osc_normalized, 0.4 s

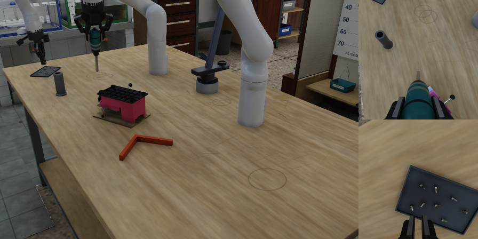R 542 -629 78, -6 10 -99, -38 -92 -6, 9. L 464 -80 294, -9 -36 -93, -97 26 0, 36. Camera 906 1118 586, -50 -74 -46, -83 56 0

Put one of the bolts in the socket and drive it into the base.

[0.031, -0.181, -0.136, -0.079, 0.023, 0.143, 0.77, 0.000, 0.000, 0.000, 0.000, 0.000, 0.000, 0.38]
